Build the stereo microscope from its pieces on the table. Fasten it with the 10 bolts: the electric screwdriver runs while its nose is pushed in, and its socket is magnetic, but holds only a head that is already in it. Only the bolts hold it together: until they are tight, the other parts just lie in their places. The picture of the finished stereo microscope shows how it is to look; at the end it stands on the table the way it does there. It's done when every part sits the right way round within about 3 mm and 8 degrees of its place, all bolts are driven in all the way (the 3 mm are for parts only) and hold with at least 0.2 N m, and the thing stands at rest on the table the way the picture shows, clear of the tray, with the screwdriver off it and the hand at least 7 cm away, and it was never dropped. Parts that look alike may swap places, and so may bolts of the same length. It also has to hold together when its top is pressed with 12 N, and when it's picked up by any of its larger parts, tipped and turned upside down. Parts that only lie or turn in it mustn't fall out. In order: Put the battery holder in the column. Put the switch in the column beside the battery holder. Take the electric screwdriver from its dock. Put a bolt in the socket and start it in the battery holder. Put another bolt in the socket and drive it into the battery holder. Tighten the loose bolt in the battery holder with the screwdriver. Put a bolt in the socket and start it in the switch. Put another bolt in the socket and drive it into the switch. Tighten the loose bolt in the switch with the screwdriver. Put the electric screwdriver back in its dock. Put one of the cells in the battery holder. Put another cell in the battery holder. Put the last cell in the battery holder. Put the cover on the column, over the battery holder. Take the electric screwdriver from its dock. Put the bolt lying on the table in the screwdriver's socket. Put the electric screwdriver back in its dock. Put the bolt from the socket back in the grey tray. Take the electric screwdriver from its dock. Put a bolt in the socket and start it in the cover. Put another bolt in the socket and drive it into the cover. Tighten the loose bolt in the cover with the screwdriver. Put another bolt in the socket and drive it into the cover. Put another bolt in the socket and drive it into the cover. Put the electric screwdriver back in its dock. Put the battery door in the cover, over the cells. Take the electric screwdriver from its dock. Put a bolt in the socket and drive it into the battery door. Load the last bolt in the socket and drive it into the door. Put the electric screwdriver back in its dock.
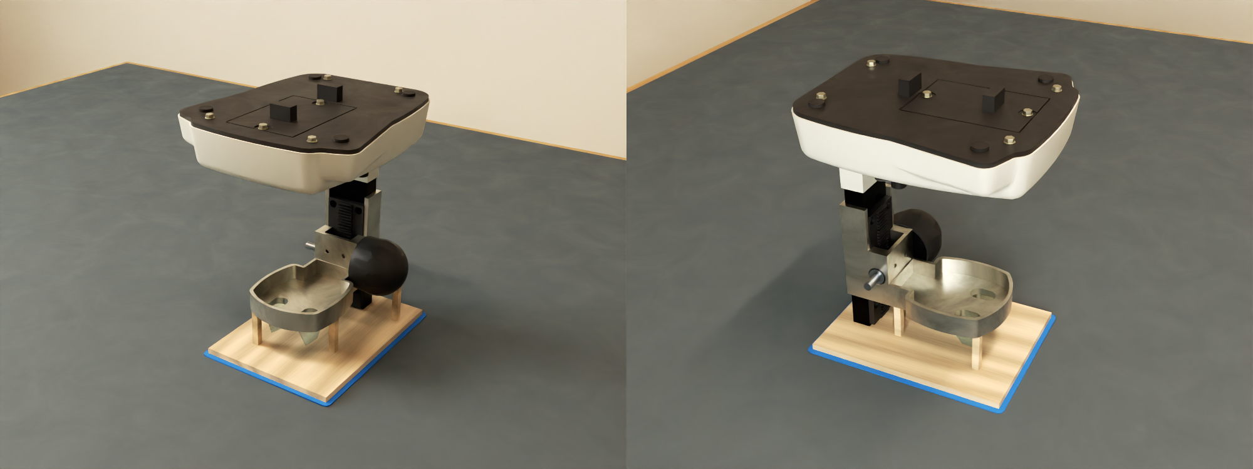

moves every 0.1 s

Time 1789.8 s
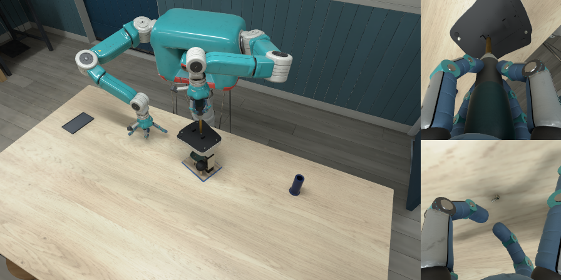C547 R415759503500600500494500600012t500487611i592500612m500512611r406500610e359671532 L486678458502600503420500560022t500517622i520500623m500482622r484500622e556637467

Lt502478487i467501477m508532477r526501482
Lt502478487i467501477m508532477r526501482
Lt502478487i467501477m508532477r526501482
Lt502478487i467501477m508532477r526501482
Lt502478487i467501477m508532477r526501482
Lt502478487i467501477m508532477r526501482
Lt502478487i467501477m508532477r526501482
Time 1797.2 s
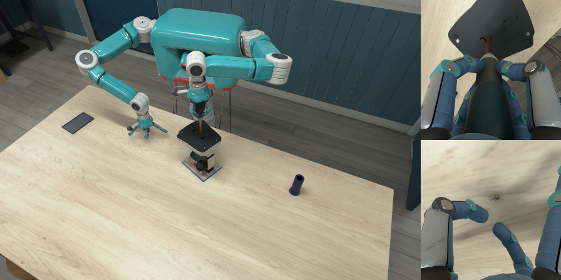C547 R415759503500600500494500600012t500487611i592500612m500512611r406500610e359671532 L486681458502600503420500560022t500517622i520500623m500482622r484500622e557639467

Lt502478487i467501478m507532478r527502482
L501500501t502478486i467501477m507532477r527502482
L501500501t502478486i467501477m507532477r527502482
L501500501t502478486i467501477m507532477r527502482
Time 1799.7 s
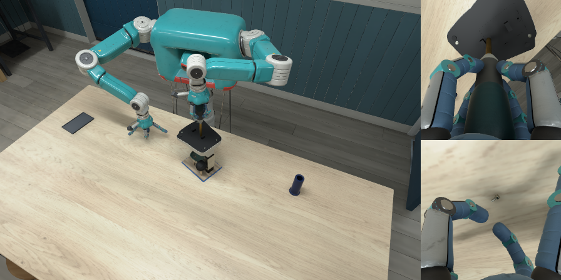C547 R415759503500600500494500600012t500487611i592500612m500512611r406500610e359671532 L486684458502600502420500560022t500517622i519500622m500482622r484500622e557640466

Lt502478487i467501478m507532478r527502482
L501503500t502478487i467501478m507532478r527502482
Lt502478487i467501478m507532478r527502482
L501503501t502478487i467501478m507532478r527502482
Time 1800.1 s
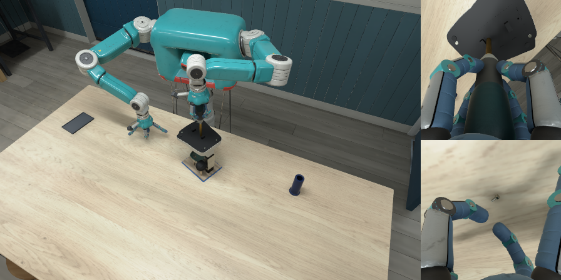C547 R415759503500600500494500600012t500487611i592500612m500512611r406500610e359671532 L486684458502600502420500560022t500517622i519500622m500482622r484500622e557640466

Lt502478487i467501478m507532478r527502482
L500503500t502478487i468502478m507532478r527502482
L500504500t502478487i467502478m507532478r527502482
Lt502478487i467501477m507532478r527502482
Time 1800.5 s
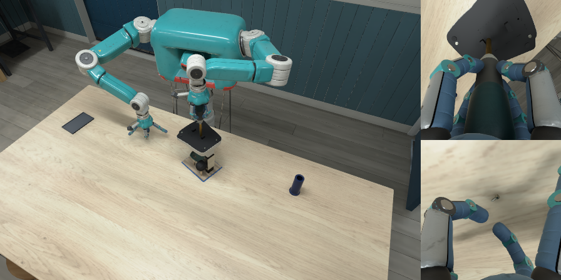C547 R415759503500600500494500600012t500487611i592500612m500512611r406500610e359671532 L486684458502600502420500560022t500517622i519500622m500482622r484500622e557641466

L501503501t502478487i467501477m507532478r527502482
Lt502478487i467501478m507532478r527502482
Lt502478487i468502478m507532478r527502482
Lt502478487i468502478m507532478r527502482
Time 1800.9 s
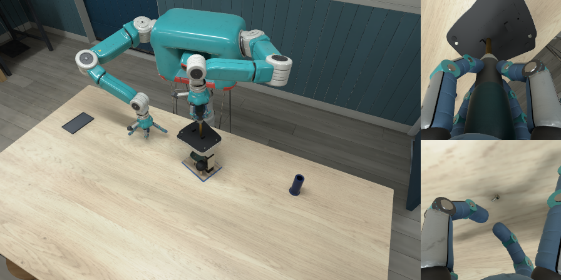C547 R415759503500600500494500600012t500487611i592500612m500512611r406500610e359671532 L486684458502600502420500560022t500517622i519500622m500482622r484500622e557641466

L501504500t502478487i467501478m507532478r527502482
Lt502478487i467501478m507532478r527502482
Lt502478487i467501478m507532478r527502482
R500499500 Lt502478487i467502478m507532478r527502482
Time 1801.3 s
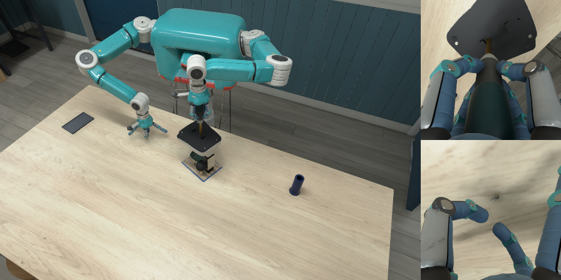C547 R415759503500600500494500600012t500487611i592500612m500512611r406500610e359671532 L486684458502600502420500560022t500517622i519500622m500482622r484500622e557641466

Lt502478487i467502478m507532478r527502482
Lt502478487i467502478m507532478r527502482
Lt502478487i467502478m507532478r527502482
Lt502478487i467502478m507532478r527502482
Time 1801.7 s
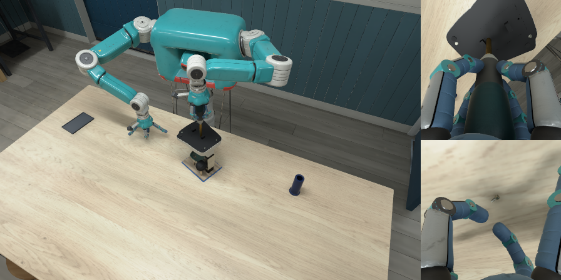C547 R415759503500600500494500600012t500487611i592500612m500512611r406500610e359671532 L486684458502600502420500560022t500517622i519500622m500482622r484500622e557641466

Lt502478487i467502478m507532478r527502482
Lt502478487i467502478m507532478r527502482
L500504501t502478487i467502478m507532478r527502482
Lt502478487i467502478m507532478r527502482
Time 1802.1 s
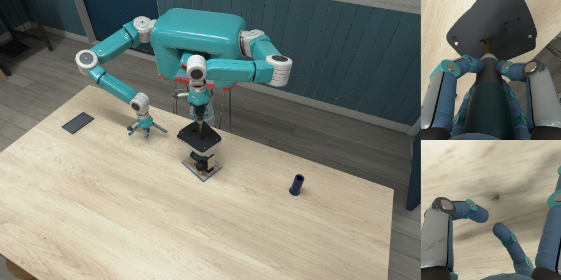C547 R415759503500600500494500600012t500487611i592500612m500512611r406500610e359671532 L486685458502600502420500560022t500517622i519500622m500482622r484500622e557641466

Lt502478487i467502478m507532478r527502482
L501503500t502478487i467502478m507532478r527502482
Lt502478487i467502478m507532478r527502482
Lt502478487i467502478m507532478r527502482
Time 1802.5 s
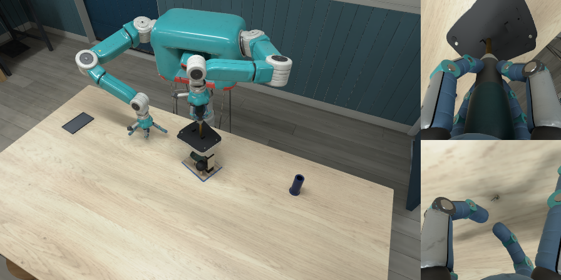C547 R415759503500600500494500600012t500487611i592500612m500512611r406500610e359671532 L486685458502600502420500560022t500517622i519500622m500482622r484500622e557641466

L501504501t502478487i467502478m507532478r527502482
Lt502478486i469502479m507532477r527502482
Lt502478487i468502479m507532478r527502482
Lt502478487i468502479m507532478r527502482
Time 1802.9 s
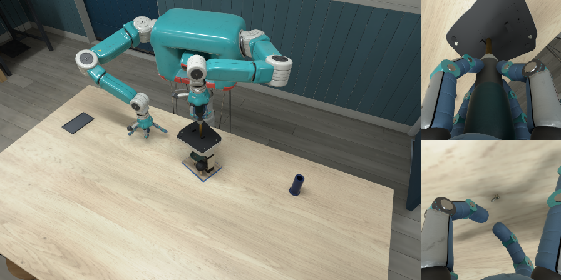C547 R415759503500600500494500600012t500487611i592500612m500512611r406500610e359671532 L486685458501600502420500560022t500517622i520500622m500482622r484500622e557641466

Lt502478487i468502478m507532478r527502482
Lt502478487i468502478m507532478r527502482
L500503500t502478487i468502479m507532478r527502482
Lt502478487i468502479m507532478r527502482
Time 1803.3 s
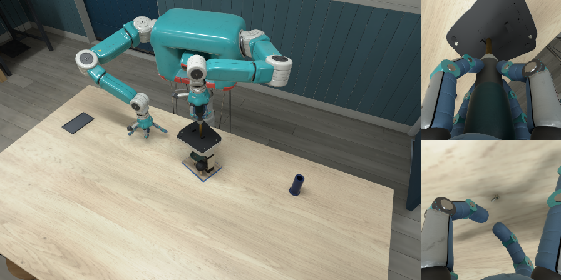C547 R415759503500600500494500600012t500487611i592500612m500512611r406500610e359671532 L486685458501600502420500560022t500517622i520500622m500482622r484500622e557641466

Lt502478487i468502478m507532478r527502482
L501504501t502478487i468502478m507532478r527502482
Lt502478486i468502478m507532477r527502482
Lt502478487i468502479m507532478r527502482
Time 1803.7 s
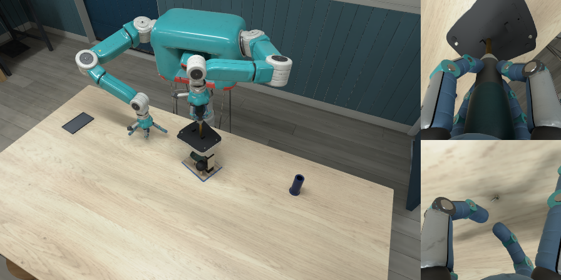C547 R415759503500600500494500600012t500487611i592500612m500512611r406500610e359671532 L486685458502600502420500560022t500517622i520500622m500482622r484500622e557641466

Lt502478487i468502479m507532478r527502482
Lt502478487i468502479m507532478r527502482
Lt502478486i468502478m507532477r527502482
Lt502478486i468502478m507532477r527502482
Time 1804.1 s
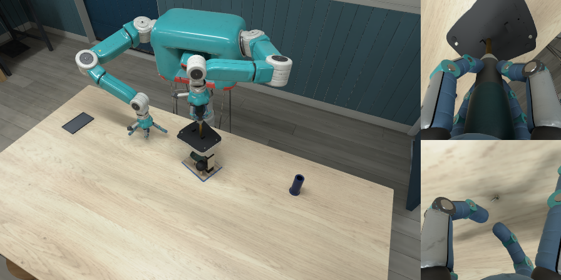C547 R415759503500600500494500600012t500487611i592500612m500512611r406500610e359671532 L486685458502600502420500560022t500517622i520500622m500482622r484500622e557641466

Lt502478487i468502479m507532478r527502482
Lt502478487i468502479m507532478r527502482
Lt502478487i468502479m507532478r527502482
Lt502478487i468502478m507532477r527502482
